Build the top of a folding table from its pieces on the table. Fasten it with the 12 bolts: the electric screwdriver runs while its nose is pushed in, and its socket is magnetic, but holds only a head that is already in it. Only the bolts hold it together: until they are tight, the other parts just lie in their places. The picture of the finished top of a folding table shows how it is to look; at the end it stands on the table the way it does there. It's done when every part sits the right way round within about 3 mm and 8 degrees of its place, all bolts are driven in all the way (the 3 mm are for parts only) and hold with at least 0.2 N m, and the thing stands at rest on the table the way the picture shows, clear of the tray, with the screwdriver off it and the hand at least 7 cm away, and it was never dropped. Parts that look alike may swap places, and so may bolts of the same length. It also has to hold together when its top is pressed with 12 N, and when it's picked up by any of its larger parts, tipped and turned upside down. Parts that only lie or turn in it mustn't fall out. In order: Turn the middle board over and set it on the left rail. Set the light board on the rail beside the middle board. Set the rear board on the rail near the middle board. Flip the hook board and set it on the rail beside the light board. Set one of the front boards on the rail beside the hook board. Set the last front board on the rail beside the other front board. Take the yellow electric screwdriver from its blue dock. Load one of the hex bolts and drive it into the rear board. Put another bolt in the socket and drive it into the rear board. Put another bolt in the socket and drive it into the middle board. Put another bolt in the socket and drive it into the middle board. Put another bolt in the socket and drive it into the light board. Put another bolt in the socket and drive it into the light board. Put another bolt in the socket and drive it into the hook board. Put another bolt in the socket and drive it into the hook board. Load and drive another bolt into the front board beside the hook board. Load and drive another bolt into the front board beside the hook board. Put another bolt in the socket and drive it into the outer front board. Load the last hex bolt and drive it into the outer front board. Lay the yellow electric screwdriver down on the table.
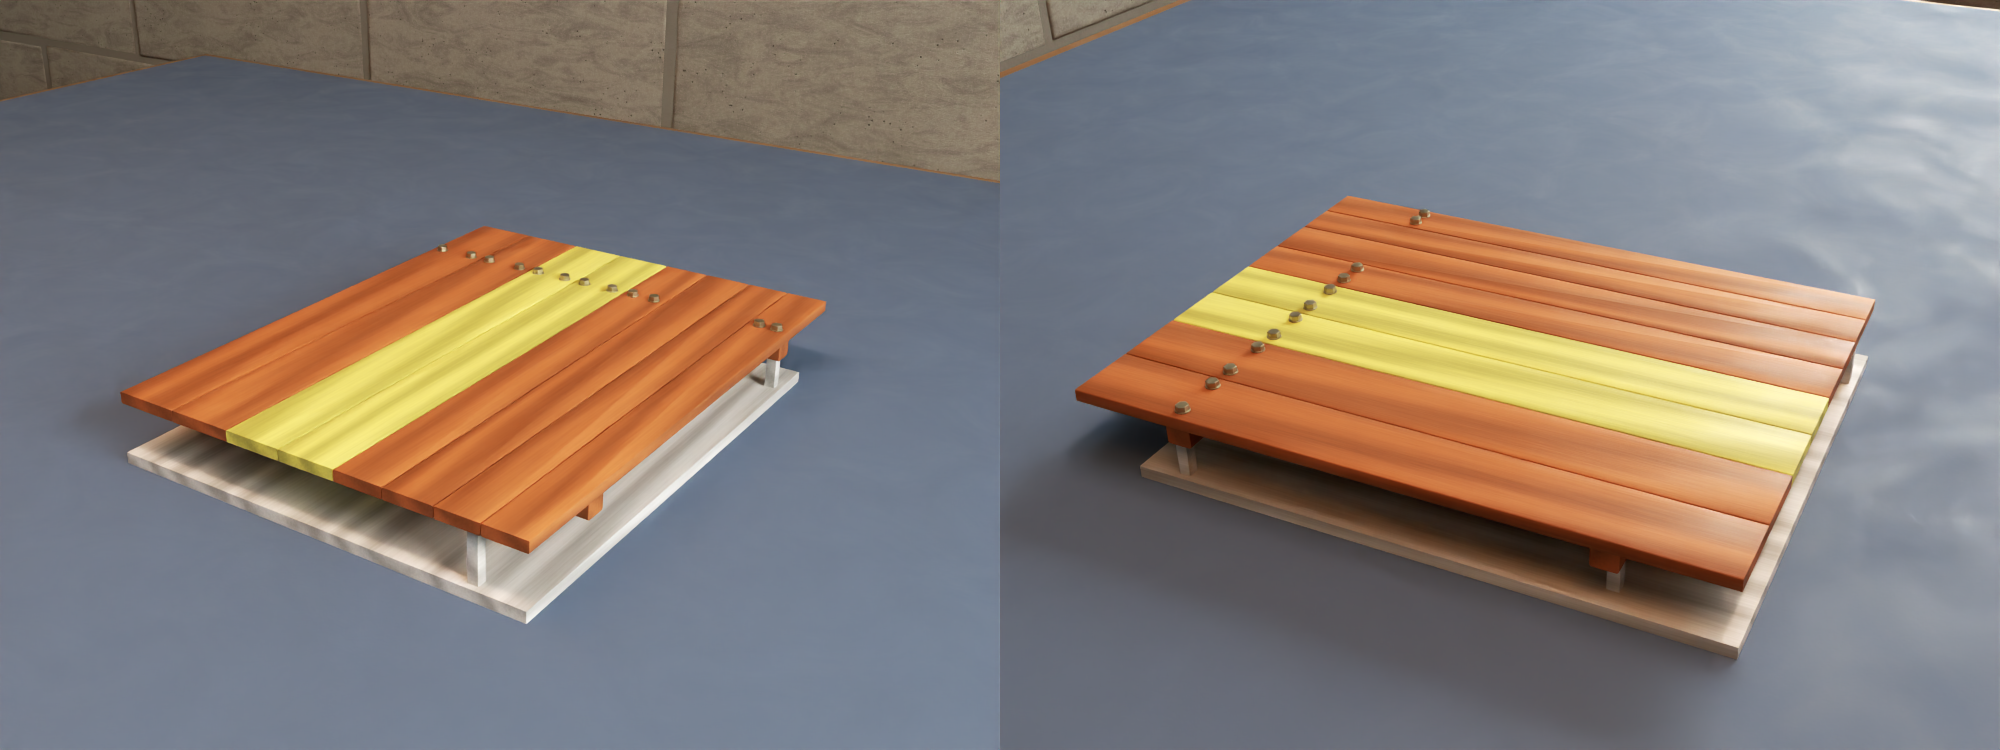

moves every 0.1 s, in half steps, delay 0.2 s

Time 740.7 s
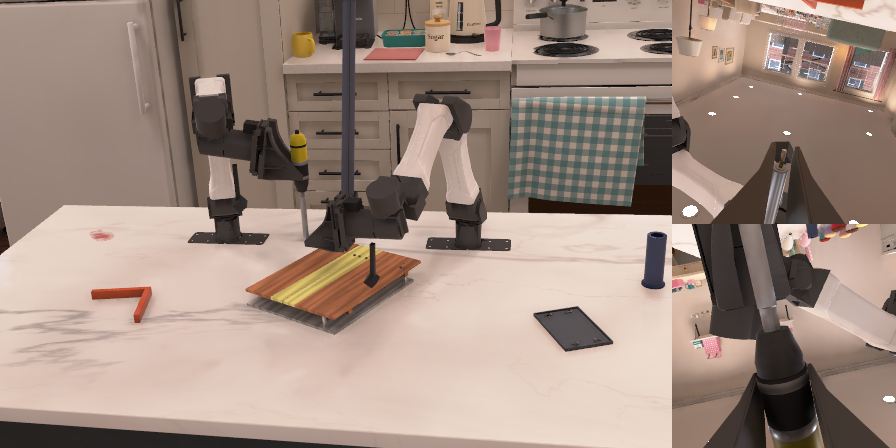C522 R475641663599515493508495600032 L474674666405505532468502405012

hold
hold
hold
hold
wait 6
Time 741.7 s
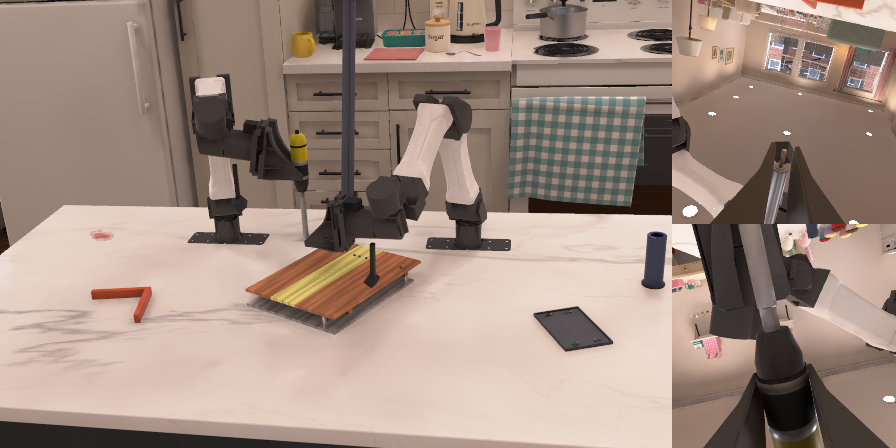C522 R475641663599515493508495600032 L474674666405505532468502405012

hold
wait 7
L506502499
R501468506 L512502498
R501466506 L519506494502500498500
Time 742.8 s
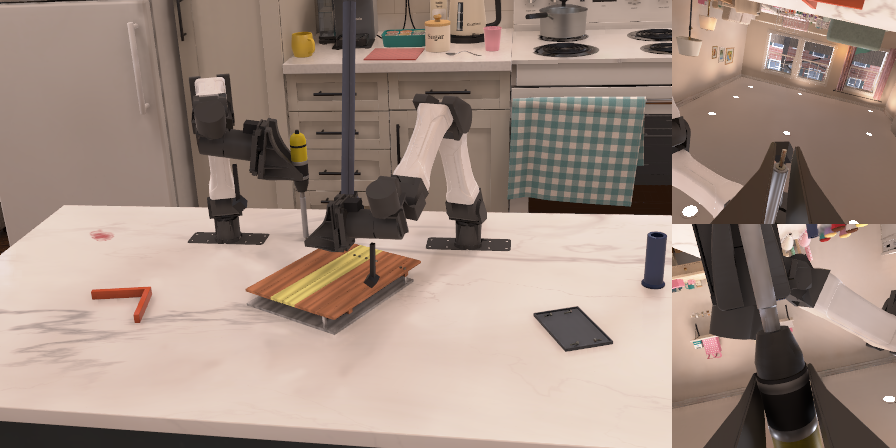C522 R475641663599515493508495600032 L474674666405505532468502405012

R504464507 L530508486503498495500
R504462507 L535508472507492492500
R499462506 L534508460512484489500
R499460506 L531510455518476488500
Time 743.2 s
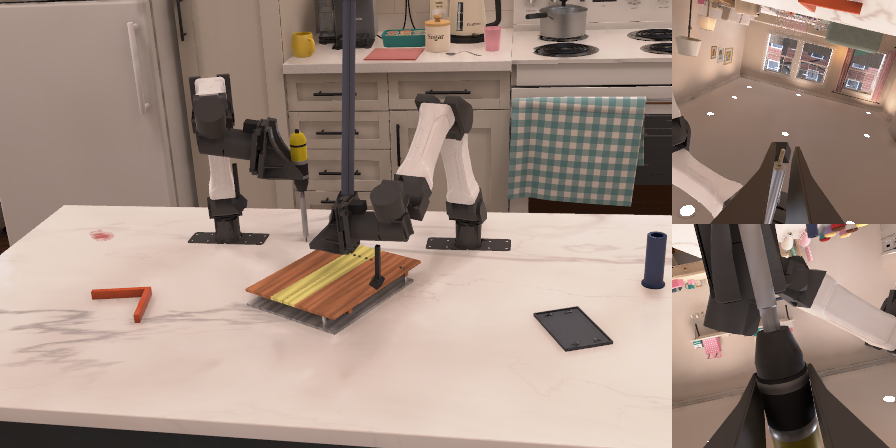C522 R475640664599515493508495600032 L478676665405506532469504405012

R504462507 L531514453521472485500
R506464509 L533516452525470484503
R506466509489496496500 L535516452526470486500
R511468512489494498500 L537512451524470487497
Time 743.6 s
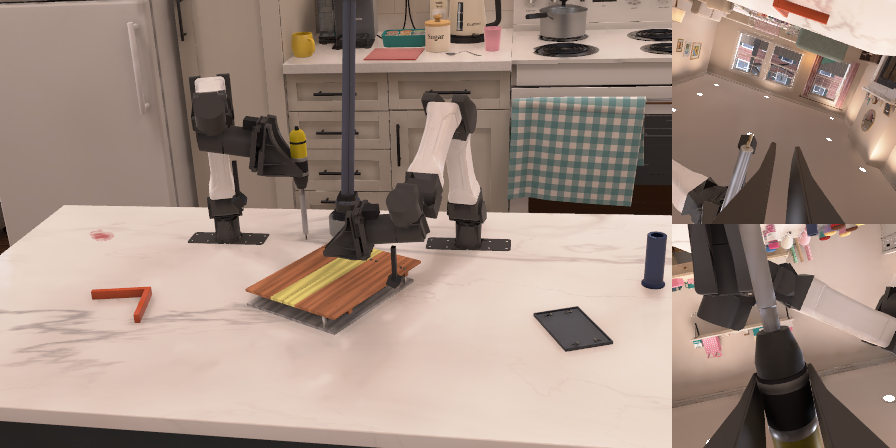C522 R475639664599515493508495600032 L484677658403510521480514403012

R518470519489494498500 L537508451524470487500
R525472523489494498500 L538508455524470489500
R530476526490494500500 L540510457526470488500
R531476528490494500500 L540514459527468490500
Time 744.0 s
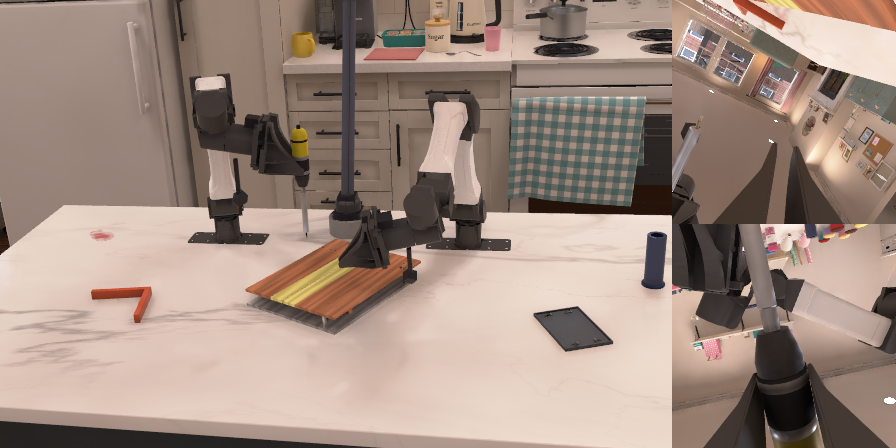C522 R477638665598516493508495600032 L492680648402519502505533406011

R529474529490496500500 L543514460527468490500
R527474529488496501500 L545514462527468490500
R525474530 L545514464527468492500
R525476530487494499500 L545516464525468493500
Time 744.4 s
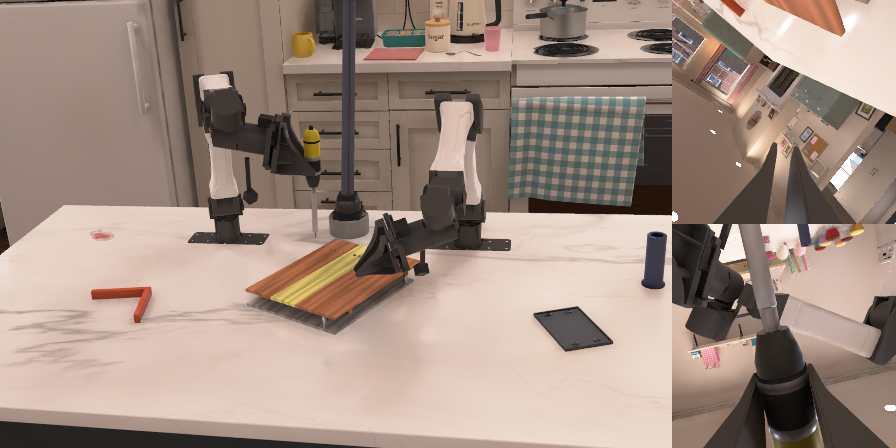C522 R481640668598519495507494600032 L498681641404526488523546414011

R525478530490494500500 L545518464525468493500
R525476530488496501500 L548518465525468493500
R523476532487496499500 L548518467525468495500
R523476532487496499500 L551518469525468495500
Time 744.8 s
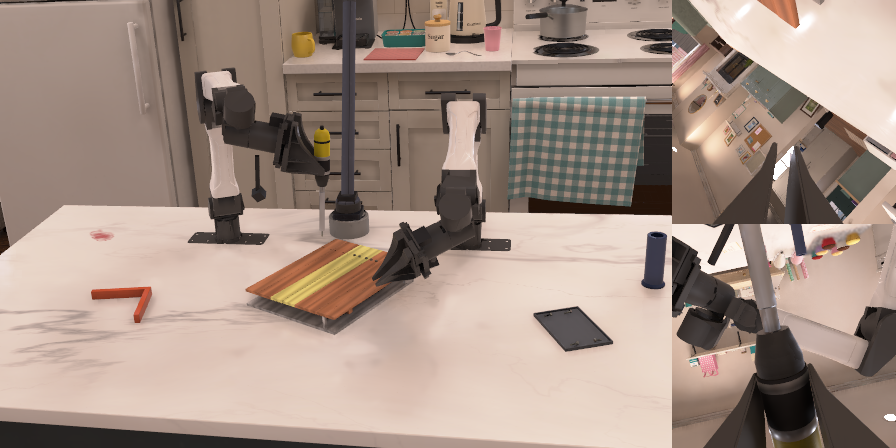C522 R486642673597523496506494600032 L509684634411535471545559433011

R522476528487496499500 L551516473526466497500
R524478526487496499500 L552514477526466497500
R524480526487496499500 L550514477526466497500
R523480524 L551514479526468497500
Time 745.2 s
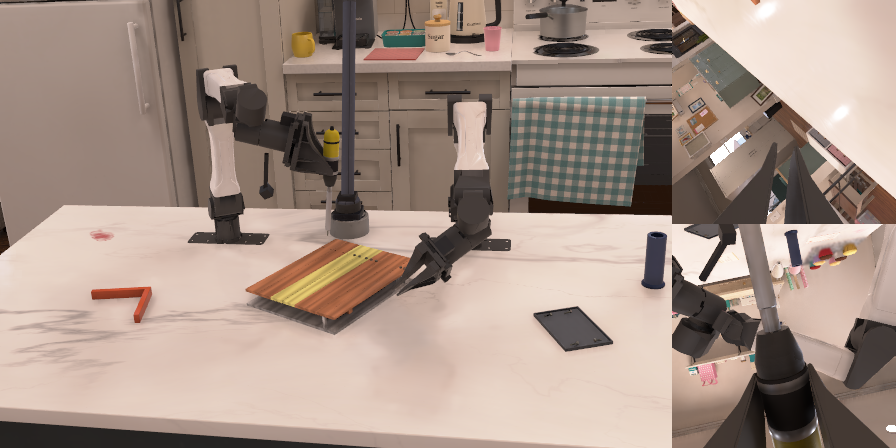C522 R489644678596526496506494600032 L517687629419543461558565451011

R523480524487496497500 L553512481526468497500
R525482523487498497500 L556514484524466497500
R525480523487498497500 L556514486524466497500
R525480523487496497500 L557516488524466497500
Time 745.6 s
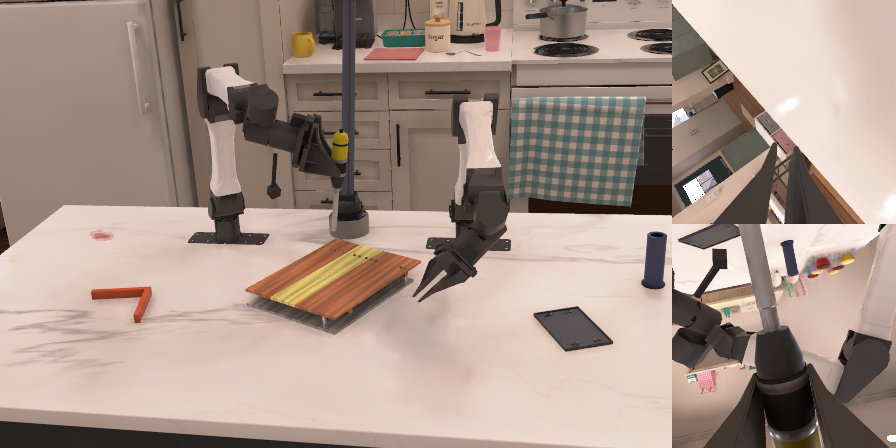C522 R494647683595530496506494600032 L528690624431553451568570481011

R523480522487496497500 L555516488524466497500
R521480522487498497500 L553518491524464499500
R521480522487498497500 L554520493524464499500
R521480522487496497500 L556522496524466499500
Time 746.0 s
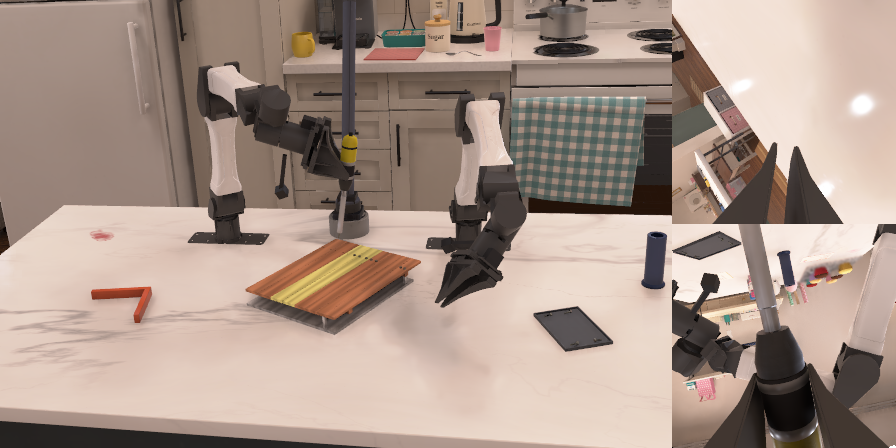C522 R497650687594533496506494600032 L539692622444563446571570508011

R519480523487496497500 L559522498524466499500
R517482523 L560520502522464499500
R518482525487498495500 L558518504522464497500
R518482525487498495500 L557520508522464497500
